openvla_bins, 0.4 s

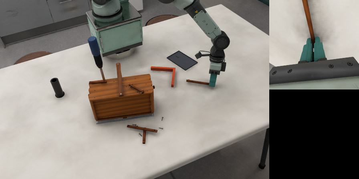R 383 -31 1267, 0 86 51, 31 -49 82, 8. Camera 920, -8 -71 -70

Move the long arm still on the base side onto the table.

128 132 132 128 128 128 12
